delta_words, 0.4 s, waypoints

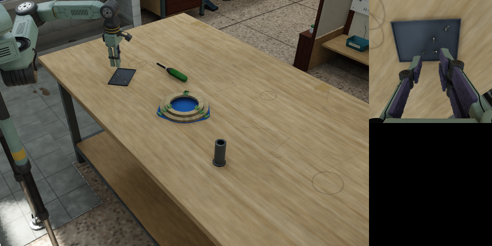R -315 835 1513, 0 100 0, -22 0 -98, 29. Base. Camera 927, 0 62 78, 100 0 0

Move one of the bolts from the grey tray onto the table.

R left 9 down 38 near 5 cw 2 close 19
